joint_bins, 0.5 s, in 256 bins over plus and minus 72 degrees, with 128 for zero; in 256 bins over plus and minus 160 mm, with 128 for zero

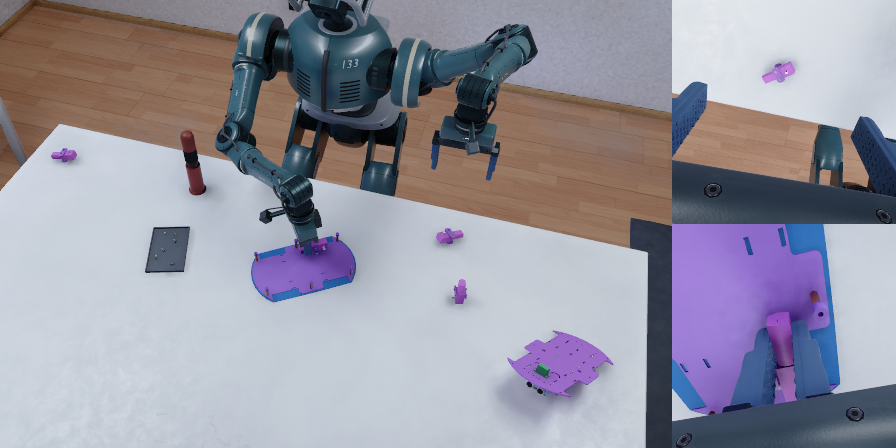R joints 69 -6 -60 60 60 -103 112, 510 65 28, -5 7 -100, -82 -57 0, 14. L joints -21 130 34 81 126 -101 14, 426 405 320, 0 1 -100, 0 -100 -1, 110. Torso joints 255. Base. Camera 1578 466 1378, -64 -19 -74, -29 96 0

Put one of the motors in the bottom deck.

127 128 127 127 127 129 127 1 128 128 128 128 128 128 128 255 128 128 128 128
